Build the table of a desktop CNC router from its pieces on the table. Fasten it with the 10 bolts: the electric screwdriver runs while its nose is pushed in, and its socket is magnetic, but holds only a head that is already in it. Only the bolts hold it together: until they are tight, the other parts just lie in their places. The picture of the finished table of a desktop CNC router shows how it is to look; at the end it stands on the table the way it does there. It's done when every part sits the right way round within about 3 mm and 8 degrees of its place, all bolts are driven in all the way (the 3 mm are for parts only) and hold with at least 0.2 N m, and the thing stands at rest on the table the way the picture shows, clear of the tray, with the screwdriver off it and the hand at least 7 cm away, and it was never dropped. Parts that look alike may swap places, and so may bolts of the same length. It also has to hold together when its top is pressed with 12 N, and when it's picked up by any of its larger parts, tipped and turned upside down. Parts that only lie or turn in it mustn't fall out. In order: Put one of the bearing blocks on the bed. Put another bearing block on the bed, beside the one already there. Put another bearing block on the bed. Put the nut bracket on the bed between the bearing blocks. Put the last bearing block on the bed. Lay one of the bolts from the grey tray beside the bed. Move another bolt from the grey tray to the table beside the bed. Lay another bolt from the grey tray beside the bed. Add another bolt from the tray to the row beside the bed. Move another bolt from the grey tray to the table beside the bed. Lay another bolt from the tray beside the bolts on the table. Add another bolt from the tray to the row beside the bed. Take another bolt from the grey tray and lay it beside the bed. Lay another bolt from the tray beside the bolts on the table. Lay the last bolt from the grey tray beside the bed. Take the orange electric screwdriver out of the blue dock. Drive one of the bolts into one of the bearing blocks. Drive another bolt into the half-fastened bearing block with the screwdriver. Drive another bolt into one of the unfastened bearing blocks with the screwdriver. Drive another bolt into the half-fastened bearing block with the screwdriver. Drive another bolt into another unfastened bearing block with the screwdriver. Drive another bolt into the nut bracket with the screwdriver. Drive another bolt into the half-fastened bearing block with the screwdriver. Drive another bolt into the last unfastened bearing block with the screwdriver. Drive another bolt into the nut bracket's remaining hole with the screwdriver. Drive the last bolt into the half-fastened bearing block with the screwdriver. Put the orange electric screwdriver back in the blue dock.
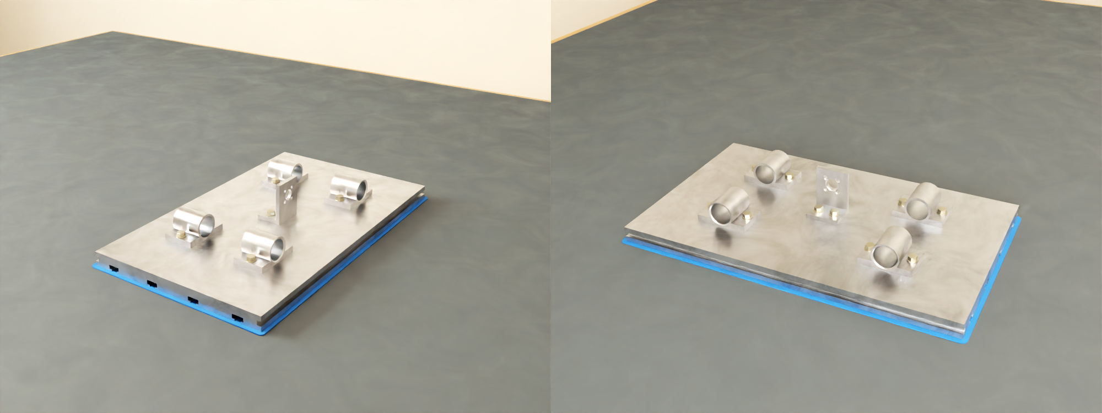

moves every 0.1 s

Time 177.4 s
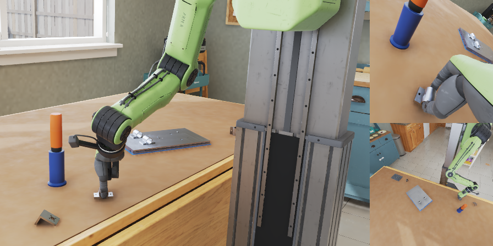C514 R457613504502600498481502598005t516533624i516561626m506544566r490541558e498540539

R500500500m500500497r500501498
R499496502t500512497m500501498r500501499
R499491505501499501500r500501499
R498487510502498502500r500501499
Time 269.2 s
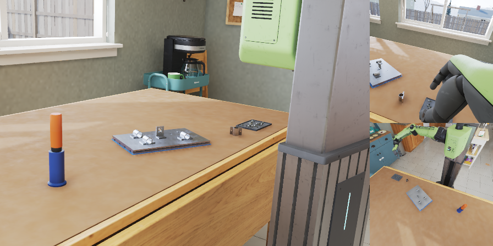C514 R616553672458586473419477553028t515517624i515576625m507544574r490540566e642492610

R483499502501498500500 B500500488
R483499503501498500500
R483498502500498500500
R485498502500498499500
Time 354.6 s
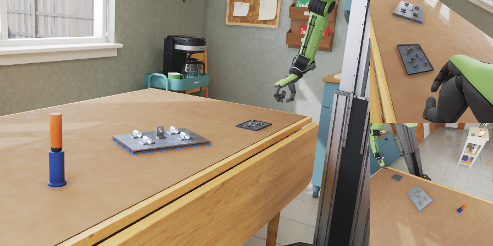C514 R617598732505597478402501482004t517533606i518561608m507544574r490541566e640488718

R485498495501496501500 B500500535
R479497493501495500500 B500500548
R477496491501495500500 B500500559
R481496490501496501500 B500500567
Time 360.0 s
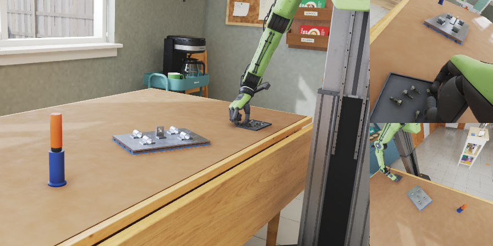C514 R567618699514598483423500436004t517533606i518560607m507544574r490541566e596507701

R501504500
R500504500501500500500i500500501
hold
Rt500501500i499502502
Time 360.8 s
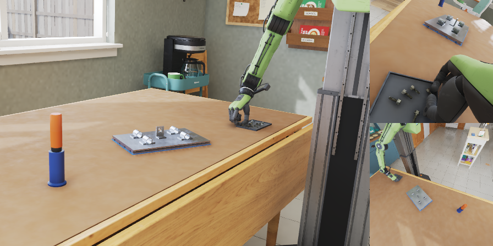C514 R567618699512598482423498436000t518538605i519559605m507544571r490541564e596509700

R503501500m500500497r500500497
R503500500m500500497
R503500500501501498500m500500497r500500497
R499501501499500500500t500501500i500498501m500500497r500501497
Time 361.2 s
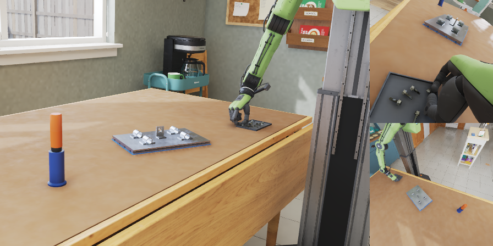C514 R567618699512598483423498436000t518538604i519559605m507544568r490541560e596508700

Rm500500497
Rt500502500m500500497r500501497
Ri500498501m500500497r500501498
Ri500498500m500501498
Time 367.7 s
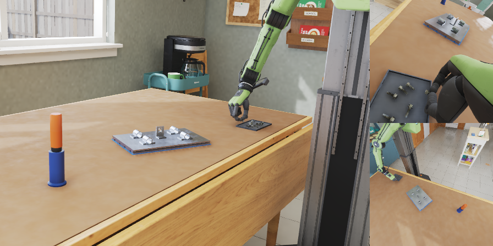C514 R567614703515598486425502434000t518541605i519556607m507545563r490543556e595503703

Rt500496500i500504500
Rt500495500m500499503r500499503
Rt499496501i499502501m500499507r500498506
Rt500496501m500498507r500497507
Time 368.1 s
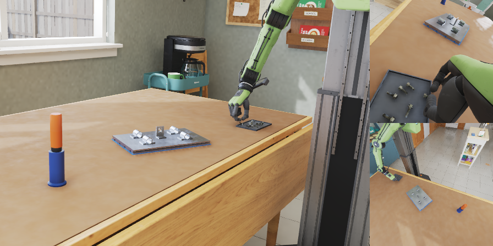C514 R567614703515598486425502434001t518536605i519560607m507544566r490542559e595503703

Rm500500506r500499506
Ri500501500m499500505r500500504
Rm500500502r500500503
Rm500500502
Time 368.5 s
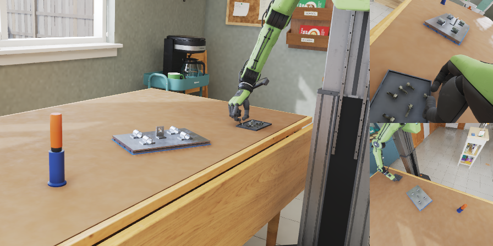C514 R567614703515598486425502434003t518534606i518561608m506543573r490540565e595503703

hold
hold
hold
Rm500500501
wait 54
R499500500
R495499501500501499500
R489498501501502498500
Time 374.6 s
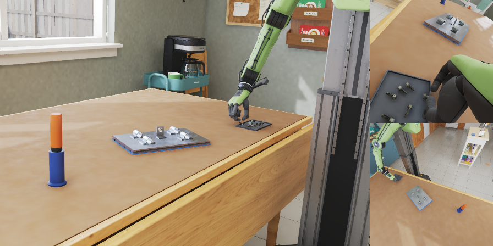C514 R567614703515598486425502434004t518533606i518561608m507543574r490540566e594503704

R483497501501504497500
R479496502502506496500
R473495501502508495500
R468493500503509494500
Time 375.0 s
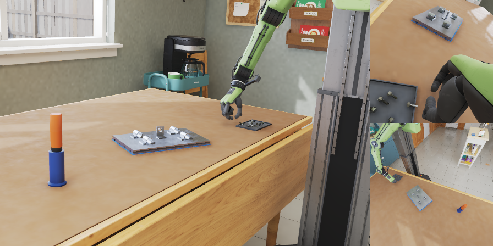C514 R559612703519597487420508440004t518533606i518561608m507543574r490540566e589500705

R463491499503511494500
R460489497503513494500
R457488495504514494500
R455487492504515495500
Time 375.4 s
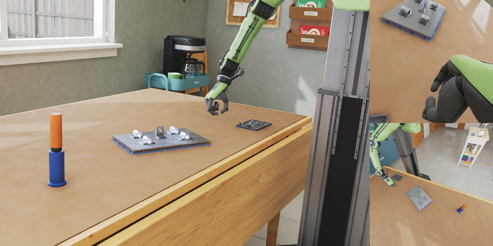C514 R541607701526596488411519458004t518533606i518561608m507543574r490540566e578493706

R457487491503515497500
R462488490503514498500
R467488488503513498500
R469488488502512499500
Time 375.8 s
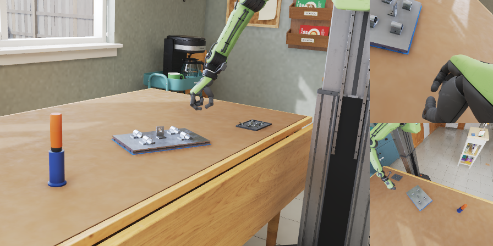C514 R525602696527596487405524479004t518533606i518561608m507543574r490540566e568486705

R473489488502511500500
R476491488501510500500
R481492489501508500500
R485493491501507501500
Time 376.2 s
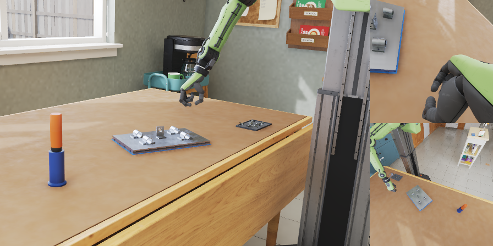C514 R514597691525596485403524494004t518533606i518561608m507543574r490540566e560481703

R491495495
hold
hold
R500500500
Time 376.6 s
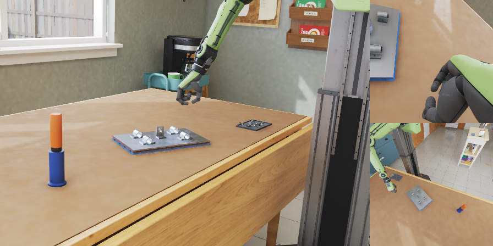C514 R512596689524596485403524497004t518533606i518561608m507543574r490540566e558480702

hold
hold
B504500500
B513500500
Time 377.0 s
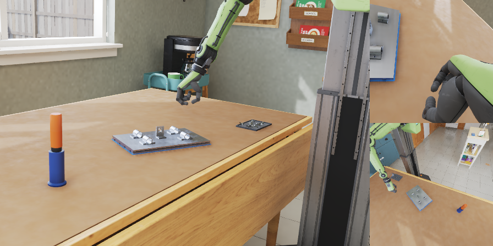C514 R511596689523596485403523497004t518533606i518561608m507543574r490540566e558480702

B524500500
B535500500
B544500500
B552500500
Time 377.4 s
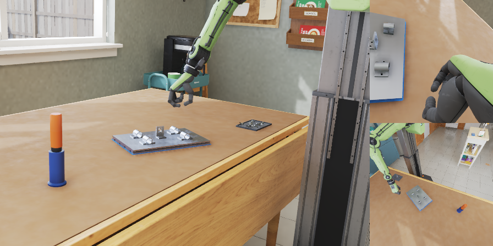C514 R502596675523596485403523497004t518533606i518561608m507543574r490540566e550480690

B559500500
B564500500
B567500500
B568500501
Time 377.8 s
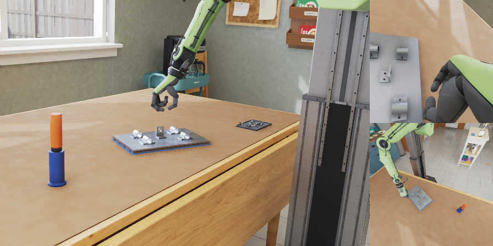C514 R487596652524596485403523497004t518533606i518561608m507543574r490540566e535480668

B567500501
B564500500
B560500500
B555500500
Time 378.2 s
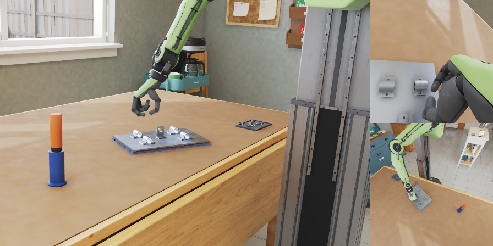C514 R472596629524596485403523497004t518533606i518561608m507543574r490540566e519480645

B547500500
B538500500
B528500500
B517500500
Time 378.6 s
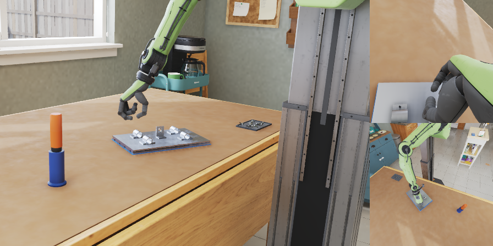C514 R463596616524596485403524497004t518533606i518561608m507543574r490540566e510480631

hold
R502500503500501500500 B500500495
R504501507500502500500 B499500486
R506502513500503499500 B500500476
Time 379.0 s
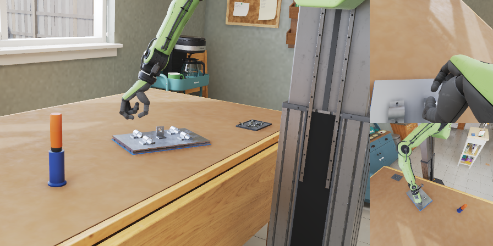C514 R466596622523596484403524501004t518533606i518561608m507543574r490540566e511480631

R508503517500504499500 B500500467
R509503518500504499500 B500500458
R511502518500504499500 B500500450
R512502517500504499500 B500500443
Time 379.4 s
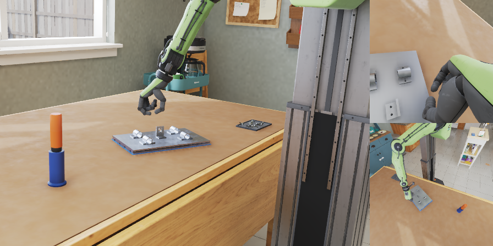C514 R480598646522596480405526520004t518533606i518561608m507543574r490540566e524481642

R511502515500503499500 B500500437
R511502513500503500500 B500500431
R510501511500503500500 B500500426
R510501509500503500500 B500500422
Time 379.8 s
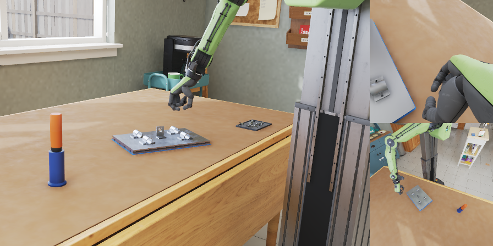C514 R508598673517595475414527543004t518533606i518561608m507543574r490540566e547483655

R509501507500502500500 B500500420
R507500504500501500500 B500500418
R505500502500501500500 B500500417
R504500501 B500500418
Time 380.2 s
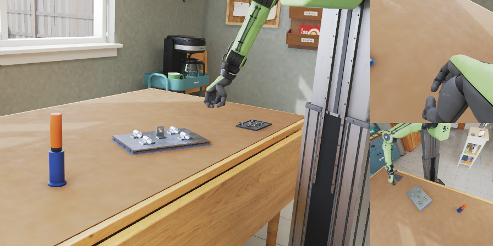C514 R543599693510595471428527564004t518533606i518561608m507543574r490540566e575483664

R501500500 B500500419
R498499499 B500500422
R495499498 B500500426
R492499497501498500500 B500500432
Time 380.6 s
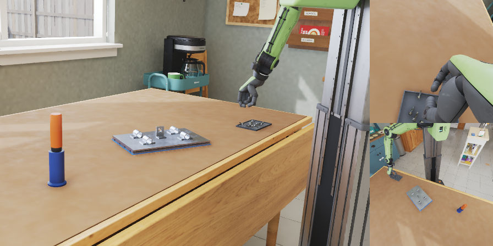C514 R575599702503595469445527579004t518533606i518561608m507543574r490540566e601483667

R489498497 B500500438
R487498498501498501500 B500500444
R486498498501497501500 B500500451
R484498498501497501500 B500500459
